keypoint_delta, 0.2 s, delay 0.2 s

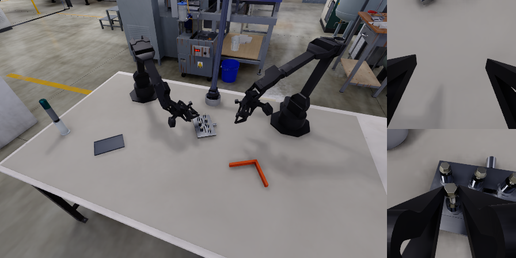R 5 675 787, 71 62 33, 42 -1 -91, 13. L 211 625 698, -30 95 10, 34 1 94, 66. Camera 738, -1 71 71, 100 2 0

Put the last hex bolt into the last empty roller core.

R501504498504499492499500500
